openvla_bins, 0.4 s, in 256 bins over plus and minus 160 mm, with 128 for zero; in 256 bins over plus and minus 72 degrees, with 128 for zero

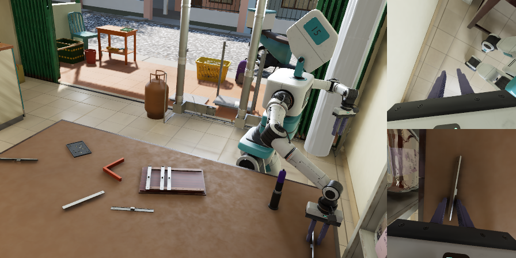R 498 458 1239, -9 88 46, -94 -23 26, 30. L 884 26 1843, -10 88 47, -96 4 -29, 34. Base. Camera 1703, 9 -88 -46

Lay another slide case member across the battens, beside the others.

128 128 128 128 128 128 50 128 128 128 128 128 128 68 128 128 128
